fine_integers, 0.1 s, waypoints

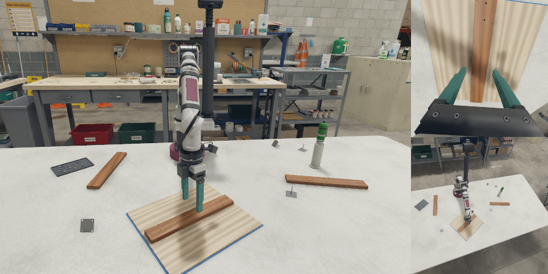R 472 -15 827, 0 1 -100, 87 49 1, 64. Camera 1093 -66 1278, -92 13 -36, 13 99 2
47192,-1536,82725,15865,27111,103,6400

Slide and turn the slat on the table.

47314,-1481,80594,15863,27112,104,6400
